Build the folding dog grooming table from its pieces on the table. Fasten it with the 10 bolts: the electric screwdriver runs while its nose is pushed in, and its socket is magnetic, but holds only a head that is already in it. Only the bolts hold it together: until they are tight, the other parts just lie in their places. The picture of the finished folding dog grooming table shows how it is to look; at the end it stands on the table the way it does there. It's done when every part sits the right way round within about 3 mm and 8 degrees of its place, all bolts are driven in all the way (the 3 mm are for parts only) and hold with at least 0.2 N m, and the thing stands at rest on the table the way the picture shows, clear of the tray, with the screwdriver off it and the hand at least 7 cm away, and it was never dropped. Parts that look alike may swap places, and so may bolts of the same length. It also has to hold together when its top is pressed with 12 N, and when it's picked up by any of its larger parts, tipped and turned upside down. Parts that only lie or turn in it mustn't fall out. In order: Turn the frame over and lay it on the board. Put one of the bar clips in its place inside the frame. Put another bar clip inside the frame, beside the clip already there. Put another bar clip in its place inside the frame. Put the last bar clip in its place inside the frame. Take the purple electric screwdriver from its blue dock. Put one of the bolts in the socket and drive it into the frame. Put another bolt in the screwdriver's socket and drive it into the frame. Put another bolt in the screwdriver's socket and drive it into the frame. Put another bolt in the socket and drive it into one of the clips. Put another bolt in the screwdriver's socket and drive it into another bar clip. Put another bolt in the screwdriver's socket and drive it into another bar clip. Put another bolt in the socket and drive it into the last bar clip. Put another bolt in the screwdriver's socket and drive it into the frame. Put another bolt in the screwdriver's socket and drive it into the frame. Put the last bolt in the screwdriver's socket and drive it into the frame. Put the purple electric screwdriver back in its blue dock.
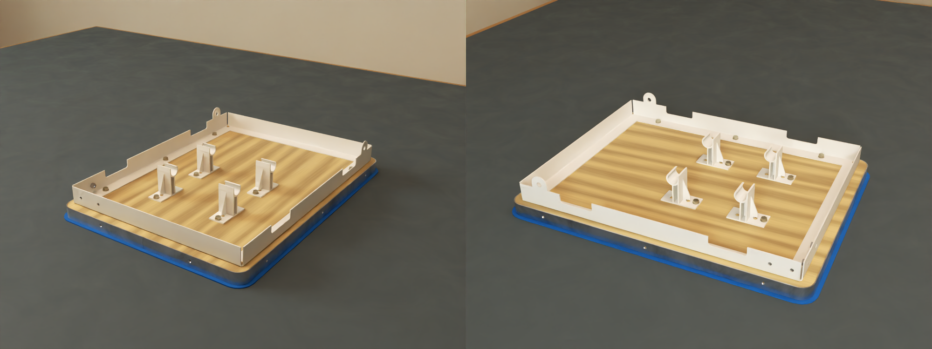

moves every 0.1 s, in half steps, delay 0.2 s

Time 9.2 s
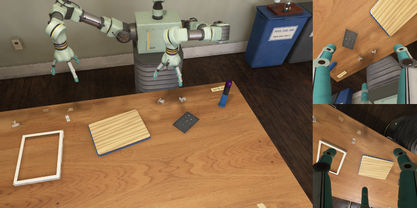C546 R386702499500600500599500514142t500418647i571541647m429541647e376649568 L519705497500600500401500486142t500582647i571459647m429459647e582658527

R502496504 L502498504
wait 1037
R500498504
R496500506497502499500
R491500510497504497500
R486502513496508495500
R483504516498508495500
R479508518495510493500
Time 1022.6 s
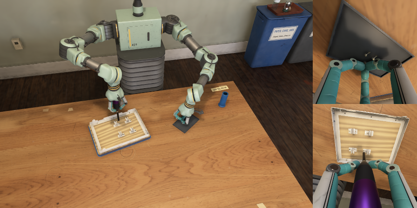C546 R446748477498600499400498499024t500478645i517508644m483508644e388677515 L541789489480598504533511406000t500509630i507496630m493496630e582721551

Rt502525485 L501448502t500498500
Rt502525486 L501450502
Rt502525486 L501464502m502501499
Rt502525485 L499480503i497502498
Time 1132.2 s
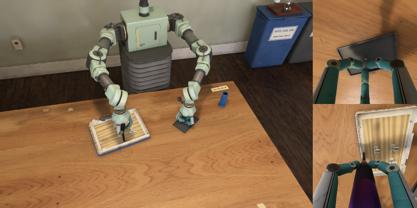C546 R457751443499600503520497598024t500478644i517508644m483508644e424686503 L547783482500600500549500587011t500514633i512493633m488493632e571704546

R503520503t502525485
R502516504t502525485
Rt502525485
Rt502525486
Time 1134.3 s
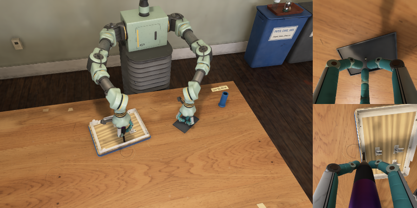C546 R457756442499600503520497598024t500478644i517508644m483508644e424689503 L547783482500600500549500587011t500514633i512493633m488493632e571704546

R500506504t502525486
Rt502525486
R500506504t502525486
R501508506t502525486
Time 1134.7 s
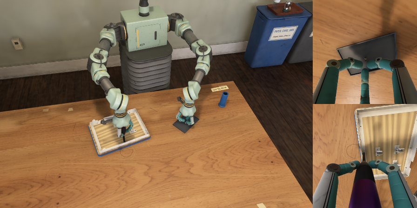C546 R457757442499600503520497598023t500478644i517508644m483508644e424690503 L547783482500600500549500587011t500514633i512493633m488493632e571704546

Rt502525486
Rt502525486
Rt502525486
Rt502525486
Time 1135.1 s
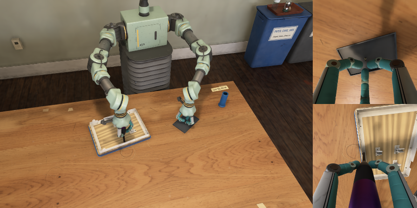C546 R457757442499600503520497598023t500478644i517508644m483508644e424690503 L547783482500600500549500587011t500514633i512493633m488493632e571704546

R500508504t502525486
Rt502525486
Rt502525486
Rt502525486
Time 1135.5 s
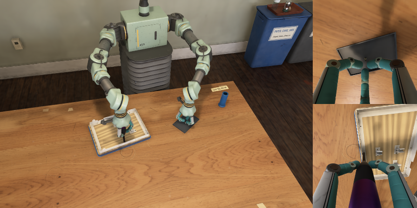C546 R457758442499600503520497598023t500478644i517508644m483508644e424690503 L547783482500600500549500587011t500514633i512493633m488493632e571704546

Rt502525486
Rt502525486
R501508506t502525486
Rt502525486
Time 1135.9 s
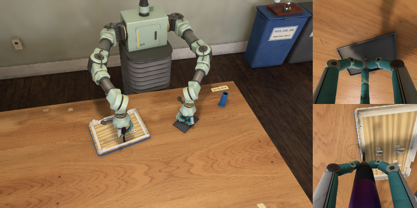C546 R458758442499600503520497598023t500478644i517508644m483509644e424690503 L547783482500600500549500587011t500514633i512493633m488493632e571704546

Rt502525486
Rt502525486
Rt502525486
R498508505t502525486
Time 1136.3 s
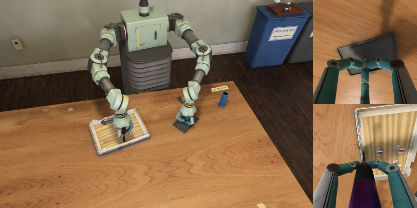C546 R458758442499600503520497598023t500478644i517508644m483508644e424691503 L547783482500600500549500587011t500514633i512493633m488493632e571704546

Rt502525486
Rt502525486
Rt502525486
Rt502525486
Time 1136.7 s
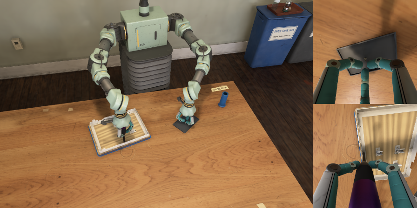C546 R457758442499600503520497598023t500478644i517508644m483509644e424691503 L547783482500600500549500587011t500514633i512493633m488493632e571704546

R501508506t502525486
Rt502525485
Rt502525485i469480473
Rt502525485i469479472
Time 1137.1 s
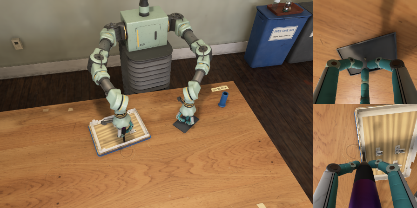C546 R458758442499600503520497598024t500478645i517508644m484509644e424691503 L547783482500600500549500587011t500514633i512493633m488493632e571704546

Rt502525486
Rt502525486m522486485
Rt502525485
Rt502525485
R500508504t502525486
Rt502525486
Rt502525485
Rt502525485
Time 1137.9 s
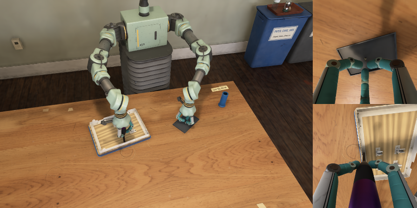C546 R458758442499600503520497598024t500478644i517508644m483508644e424691503 L547783482500600500549500587011t500514633i512493633m488493632e571704546

Rt502525485
Rt502525485
Rt502525485
Rt502525485
Rt502525485
Rt502525485
Rt502525485
Rt502525485
Rt502525485
Rt502525486
Rt502525486
Rt502525485
Rt502525485
Rt502525485
Rt502525486
Rt502525486
Rt502525486
Rt502525485
Rt502525485
Rt502525486
Rt502525486
Rt502525486
Rt502525485
Rt502525485
Rt502525486
Rt502525486
Rt502525486i468480472
Rt502525485
Rt502525486
Rt502525486
Rt502525486
Rt502525486
Rt502525486
Rt502525486
Rt502525486
Rt502525486
Rt502525486
Rt502525486
Rt502525486
Rt502525485
Rt502525485
Rt502525486
Rt502525486
Rt502525486
Rt502525485
R499504507t502525485
R501500506t502525486
R501488506t502525485i468479471 L501500502
R501476506t502525485 L501504502
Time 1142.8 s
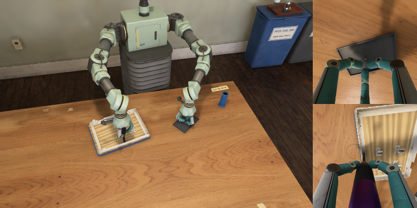C546 R458758442499600503520497598023t500478644i517508644m483508644e424691503 L547783482500600500549500587011t500514633i512493633m488493632e571704546

R501460506t502525486 L503506503
R499444507t502525485 L503508503
R498440510t502525486 L504506505
R499454512t502525486 L504508505
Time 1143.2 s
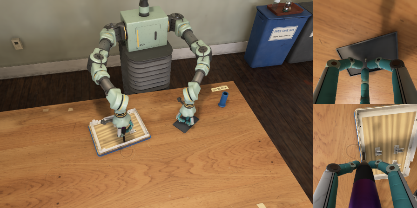C546 R458756442499600503520497598024t500478645i516508644m483508644e424689503 L547784481500600500549500587011t500514633i512493633m488493632e570705546

R499472507t502525486 L501508502
Rt502525486 L503510501
Rt502525486 L501510502
Rt502525486 L503512503
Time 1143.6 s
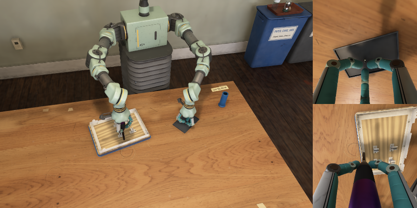C546 R457748443499600503520497598024t500478645i516508644m483508644e423684504 L548786481500600500549500587011t500514633i512493633m488493632e570706546

Rt502525486 L502512504
Rt502525486 L502512504
Rt502525486 L502508504
Rt502525486 L502506504
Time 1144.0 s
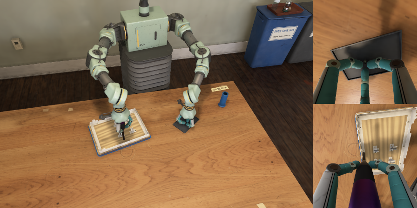C546 R457748443499600503520497598024t500478645i516508644m483508644e423684504 L548788481500600500549500587011t500514633i512493633m488493632e569708546

Rt502525486
Rt502525486
Rt502525486 Lt500498501i498501501m502500501
Rt502525486 Lt500499499i499501499m502500499
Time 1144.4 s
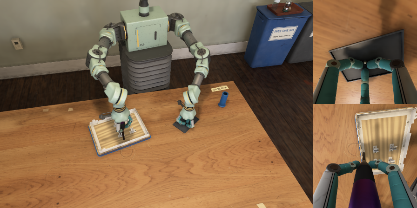C546 R457748443499600503520497598024t500478645i516508644m483508644e423684504 L548789481500600500549500587011t500514632i512493632m488494632e569709546

Rt502525486 Lt500497498i496502497m504502497
Rt502525486 Lt500495497i493504495m507504495
Rt502525486
Rt502525486 Li496502498m504502498
Rt502525486 Lt500500501i499500500m501500500
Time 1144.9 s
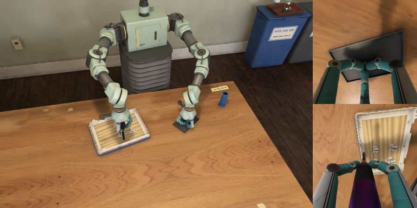C546 R457748443499600503520497598024t500478645i516508644m483508644e424684504 L548790481500600500549500587002t500510630i508496630m492495629e569709546

Rt502525486
Rt502525486m523487485 Li498501500
Rt502525486
Rt502525485i469479472 Lt500499501m502501500
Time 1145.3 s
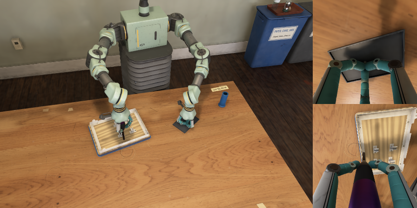C546 R457748443499600503520497598024t500478645i516508644m483508644e423684504 L548790481500600500549500587001t500509630i507496630m493496630e569709546

Rt502525485 L500496504t500499500
Rt502525486 L502490504
Rt502525485 L502476505t500498500i498501499
Rt502525485 L502458505m502501499
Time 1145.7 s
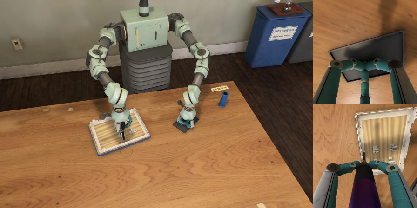C546 R457748443499600503520497598024t500478644i517508644m483508644e423684504 L548789481500600500549500587001t500509631i507496631m493496631e569709546

Rt502525485 L502448505i497501498
Rt502525485 L500452504t500498499i497502498m503502499
Rt502525485 L500466504
Rt502525485 Li496502498
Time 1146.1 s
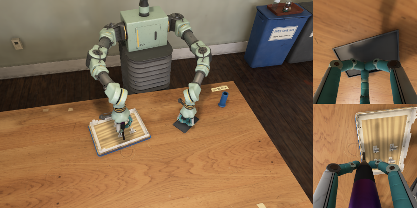C546 R457748443499600503520497598024t500478644i517508644m483508644e423684504 L549784481500600500549500587001t500508631i507496631m493496631e570705546

Rt502525485 Lm503502498
Rt502525485
Rt502525485
Rt502525485 Lt500497499
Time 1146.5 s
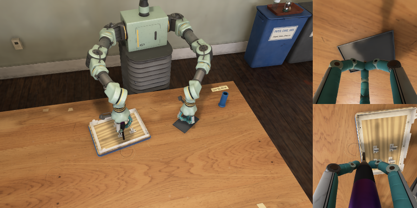C546 R457748443499600503520497598024t500478644i517508644m483508644e423684504 L548781481500600500549500587000t500508631i507496632m493496632e571703546

Rt502525485
Rt502525485
Rt502525485 Li495502497
Rt502525485
Rt502525485
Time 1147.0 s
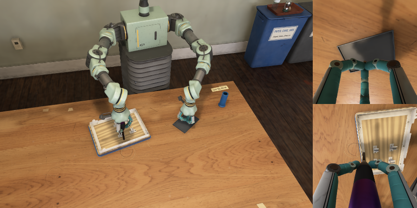C546 R457748443499600503520497598024t500478644i517508644m483508644e423684504 L548781481500600500549500587000t500508632i507496632m493496632e571703546

Rt502525485 Lm504503498
Rt502525485
Rt502525485 Lt500497498
Rt502525485
Rt502525485
